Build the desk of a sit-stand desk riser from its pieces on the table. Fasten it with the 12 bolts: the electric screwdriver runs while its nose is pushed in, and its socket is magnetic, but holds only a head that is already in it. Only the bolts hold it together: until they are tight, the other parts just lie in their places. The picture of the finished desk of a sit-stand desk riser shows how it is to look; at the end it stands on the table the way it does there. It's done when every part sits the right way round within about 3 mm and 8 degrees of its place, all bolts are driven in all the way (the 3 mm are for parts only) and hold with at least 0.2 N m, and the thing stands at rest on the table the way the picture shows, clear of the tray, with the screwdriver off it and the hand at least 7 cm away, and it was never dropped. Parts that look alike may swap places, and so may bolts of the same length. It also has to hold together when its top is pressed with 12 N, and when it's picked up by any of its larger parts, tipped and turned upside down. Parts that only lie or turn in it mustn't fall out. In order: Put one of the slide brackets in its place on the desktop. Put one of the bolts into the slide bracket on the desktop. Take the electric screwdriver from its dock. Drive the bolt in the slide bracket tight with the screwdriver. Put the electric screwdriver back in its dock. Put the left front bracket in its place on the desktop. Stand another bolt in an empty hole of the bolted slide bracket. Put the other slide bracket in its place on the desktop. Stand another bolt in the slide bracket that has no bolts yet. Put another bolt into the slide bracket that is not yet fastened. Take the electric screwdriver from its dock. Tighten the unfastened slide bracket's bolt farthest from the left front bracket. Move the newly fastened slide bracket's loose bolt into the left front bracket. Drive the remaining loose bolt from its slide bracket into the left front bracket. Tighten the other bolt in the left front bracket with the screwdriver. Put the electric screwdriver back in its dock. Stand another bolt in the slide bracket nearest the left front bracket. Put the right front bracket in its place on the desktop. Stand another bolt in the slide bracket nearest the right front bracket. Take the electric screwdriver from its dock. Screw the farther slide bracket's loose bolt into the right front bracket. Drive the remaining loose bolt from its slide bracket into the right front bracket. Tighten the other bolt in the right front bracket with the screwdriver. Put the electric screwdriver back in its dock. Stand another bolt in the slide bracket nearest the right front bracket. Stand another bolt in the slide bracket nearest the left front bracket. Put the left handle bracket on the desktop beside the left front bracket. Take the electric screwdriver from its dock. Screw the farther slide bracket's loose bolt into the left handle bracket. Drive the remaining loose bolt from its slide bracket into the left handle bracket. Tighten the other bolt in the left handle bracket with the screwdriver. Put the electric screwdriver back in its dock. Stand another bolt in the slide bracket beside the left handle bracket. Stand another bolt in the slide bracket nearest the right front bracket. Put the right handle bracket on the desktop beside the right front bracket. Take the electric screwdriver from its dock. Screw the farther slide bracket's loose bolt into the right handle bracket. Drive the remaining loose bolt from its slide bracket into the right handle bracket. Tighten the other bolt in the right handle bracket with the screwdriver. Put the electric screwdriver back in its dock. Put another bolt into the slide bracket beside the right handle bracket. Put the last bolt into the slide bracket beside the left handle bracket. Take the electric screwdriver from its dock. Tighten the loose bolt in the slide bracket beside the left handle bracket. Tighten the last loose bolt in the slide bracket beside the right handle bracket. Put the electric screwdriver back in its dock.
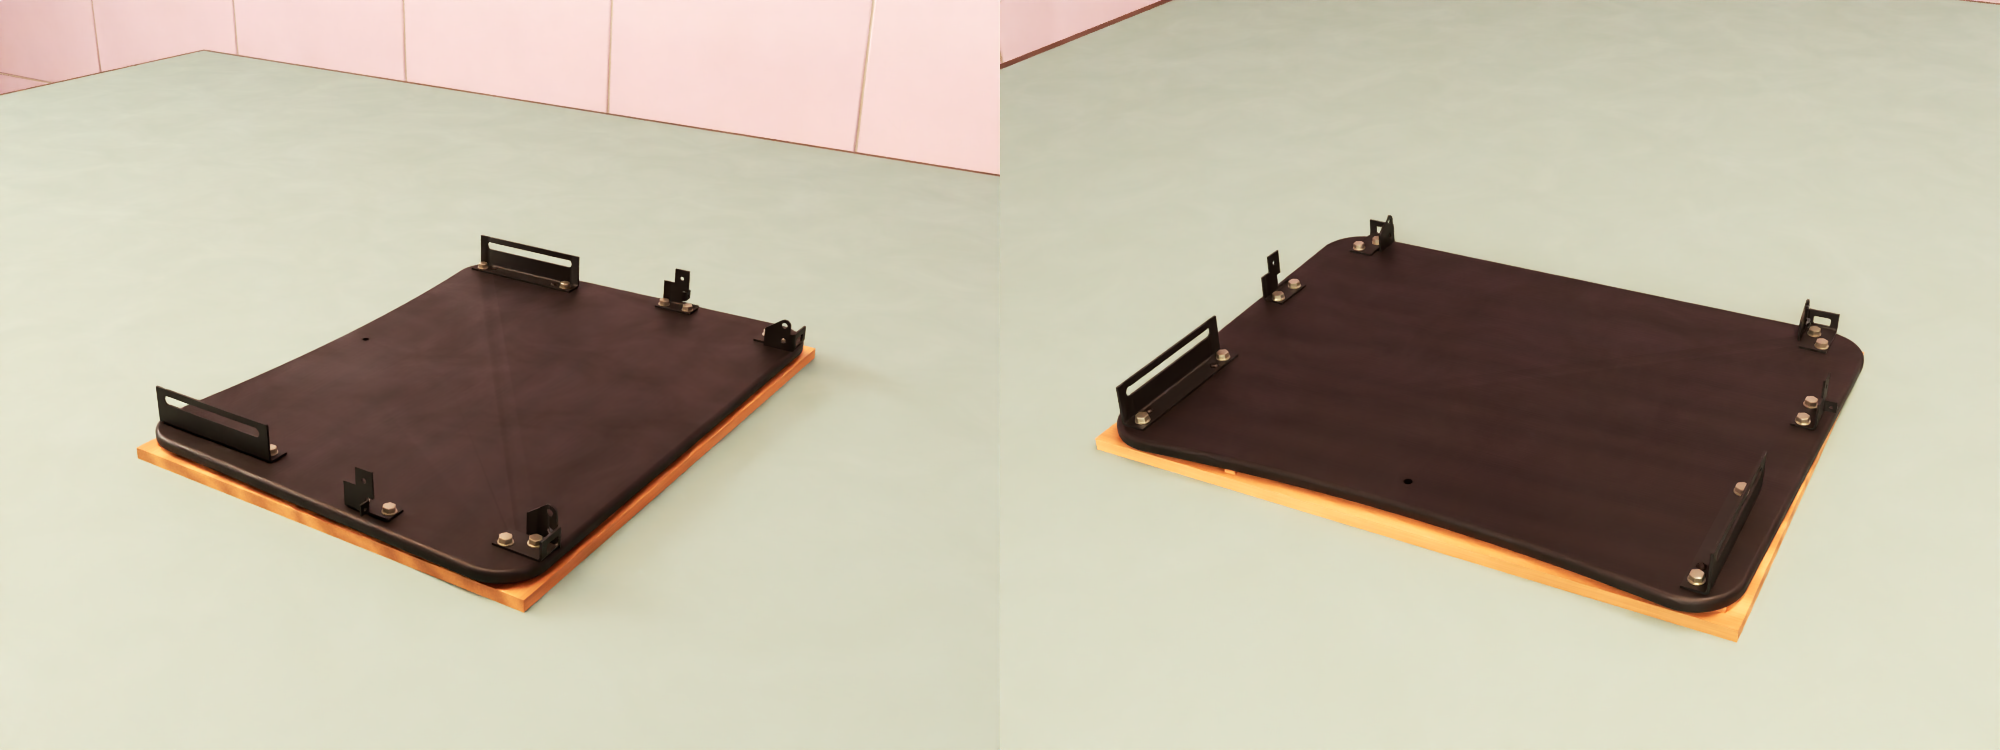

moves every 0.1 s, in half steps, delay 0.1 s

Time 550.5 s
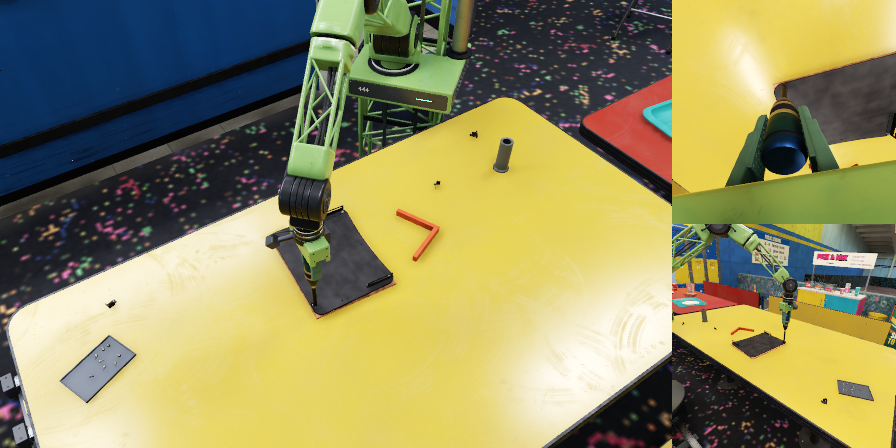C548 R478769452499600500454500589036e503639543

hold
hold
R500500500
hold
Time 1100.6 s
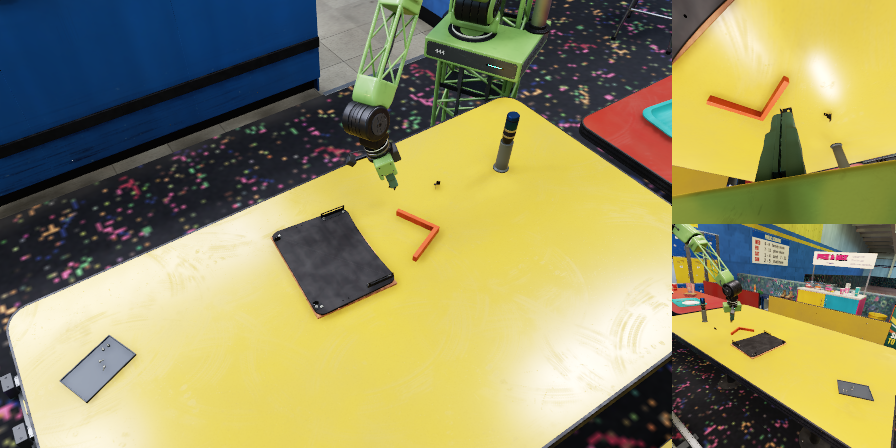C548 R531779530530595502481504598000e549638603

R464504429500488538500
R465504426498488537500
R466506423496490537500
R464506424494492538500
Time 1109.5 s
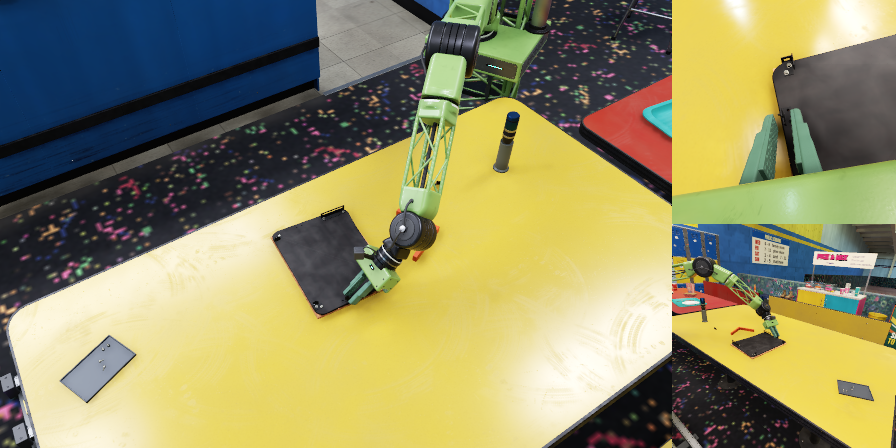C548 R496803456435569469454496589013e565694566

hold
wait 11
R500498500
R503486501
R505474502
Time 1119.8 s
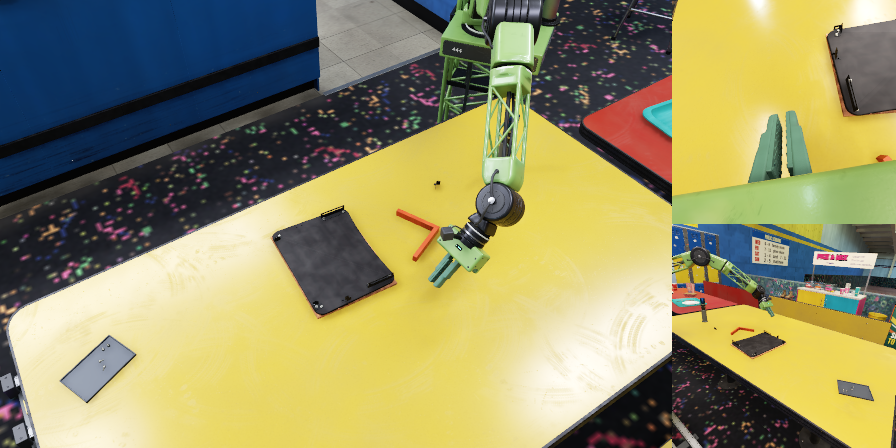C548 R553780448440569460441496581008e605679573

B493505513
hold
hold
hold
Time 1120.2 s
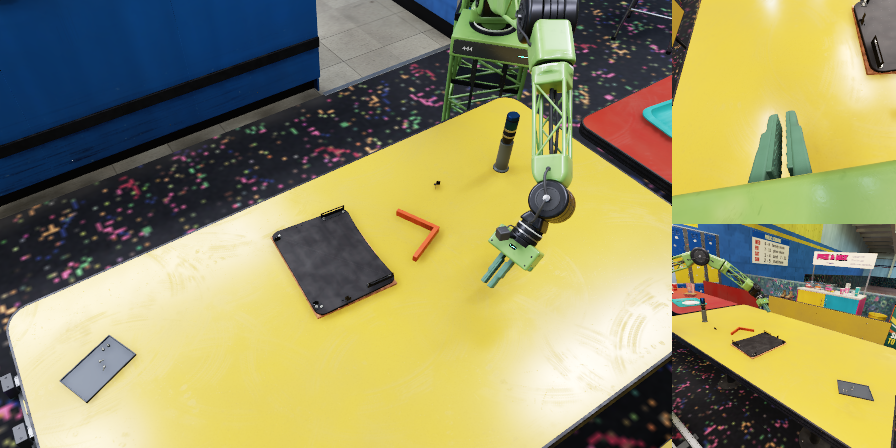C548 R575780447442569457437496577008e620679575

hold
hold
hold
hold
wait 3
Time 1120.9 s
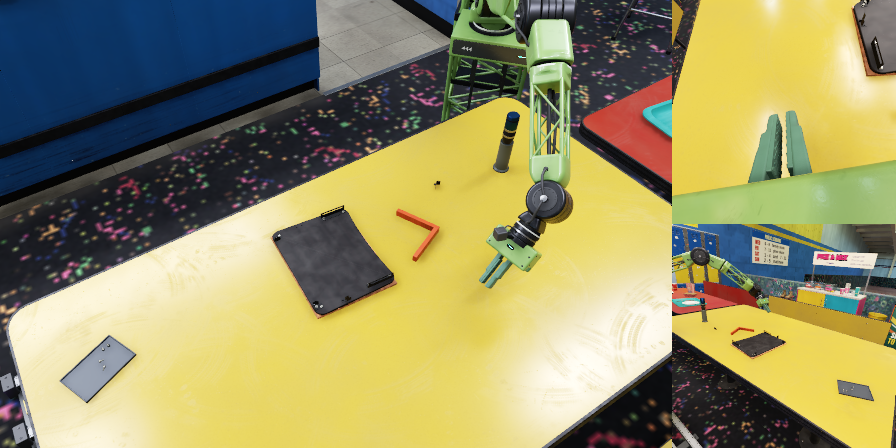C548 R575780447443569456437496577008e619679574

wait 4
R501494506
R503484516501500497500
R509466533504502494506
R515452550505502491500
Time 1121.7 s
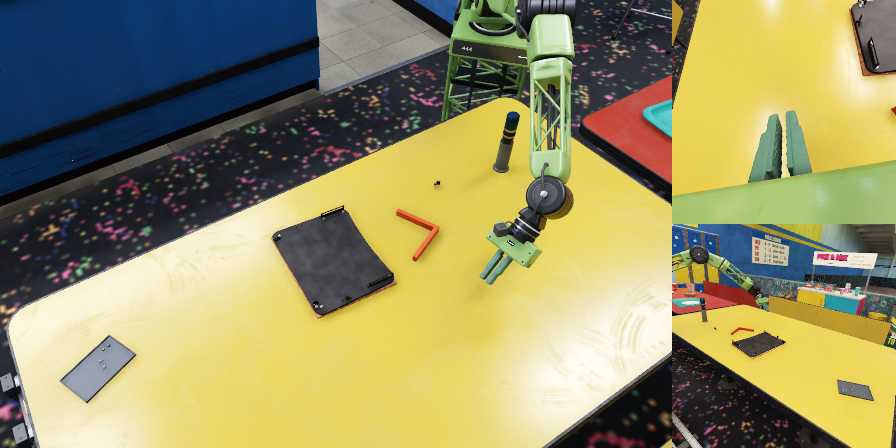C548 R576778450443570457437496577008e619676576

R522442565506502490510
R523442576507502488500
R525446581509504487506
R524448584509504487500
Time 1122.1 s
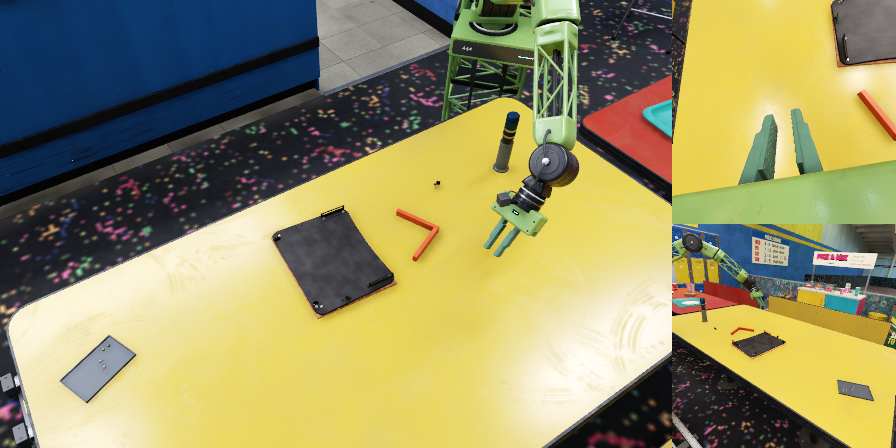C548 R580766464449576461438498578024e620658584

R526452583508504485507
R525454585508504485500
R526454587508504485505
R527456589507504486500
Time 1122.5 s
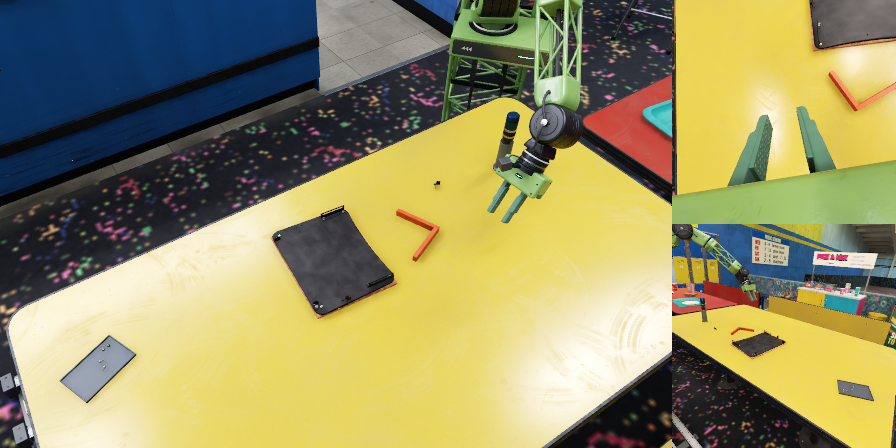C548 R586755482456583466440500580037e621640597

R525460590507504486507
R526464592508504485500
R526470592508506485506
R527472594508506485500
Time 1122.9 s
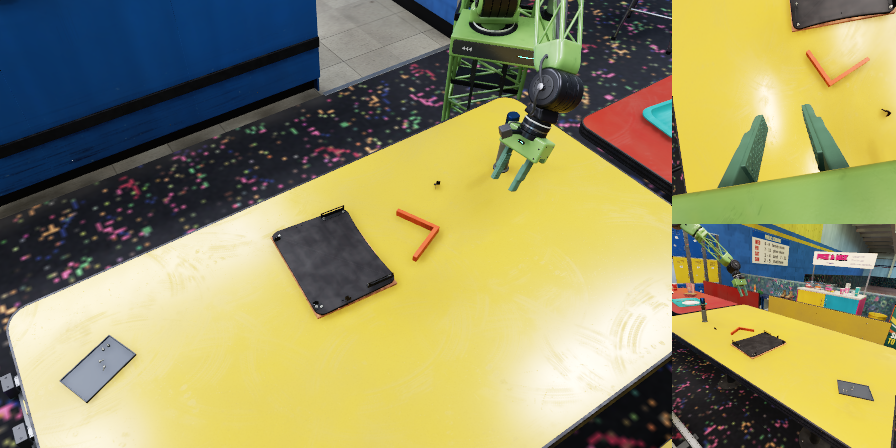C548 R592747501464588471442503581050e622624610

R528476595508506485507
R529480597508506485500
R529484597508506485504
R530490594507506483500
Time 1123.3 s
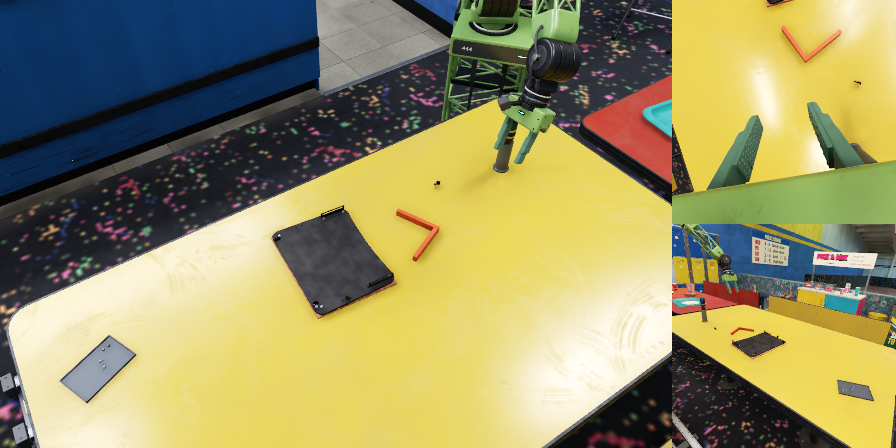C548 R598742522472593477446505584063e623611624

R531494596507506483500
R531496598510506484500
R532502600511506486500
R530510601511508486500
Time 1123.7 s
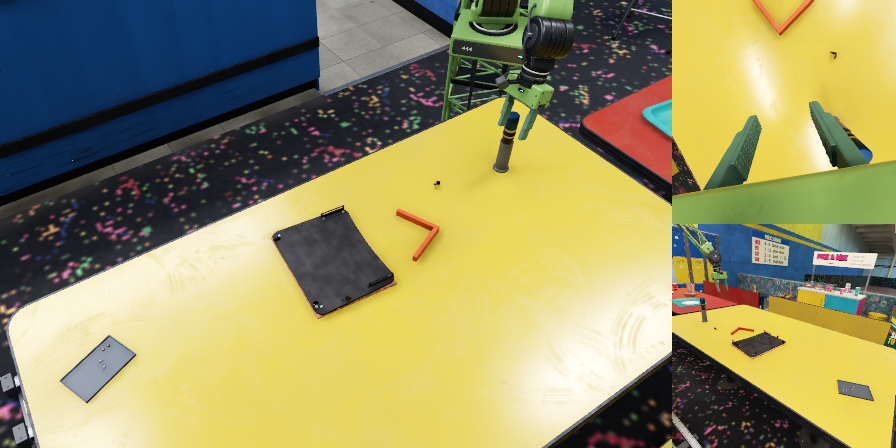C548 R605740543482597483450506587064e624601636

R530516601510508484500
R530520599510508484500
R531524596513508485500
R531526592514508487500
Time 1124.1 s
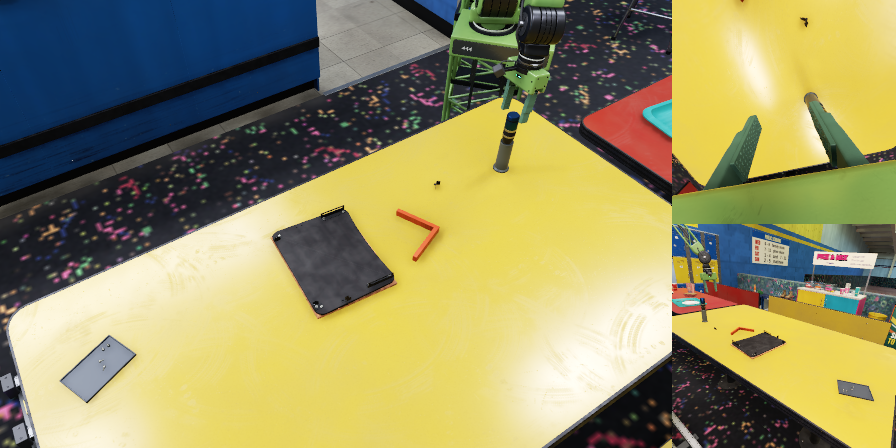C548 R611744565491599490456505590064e624595646

R525530581513508489500
R522538565513506489500
R515542541509504491500
R507538519
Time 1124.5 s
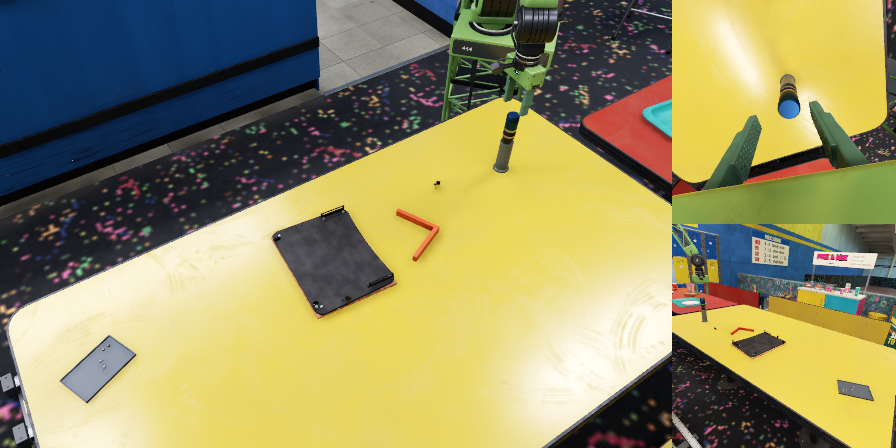C548 R617751580499600499461501592064e624594649

R500524504502500499500
R500512500
hold
hold
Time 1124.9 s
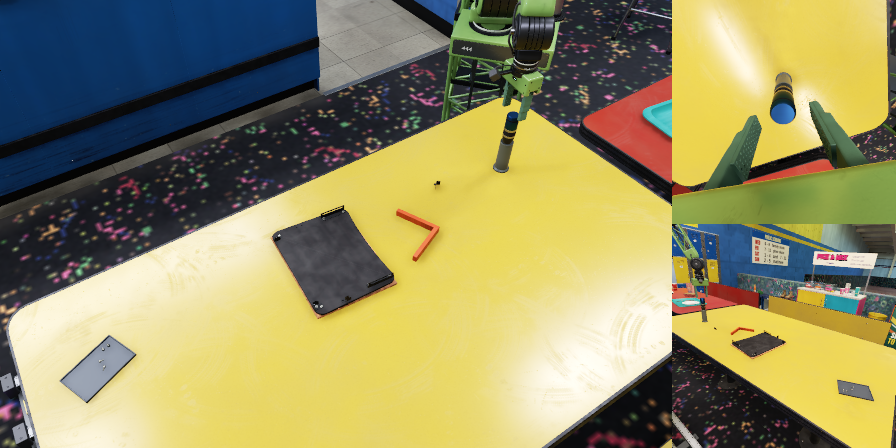C548 R617755582500600500461500592064e623596645

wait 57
R500502500500500500494
R500514500
R502530499500500500488
R502544499
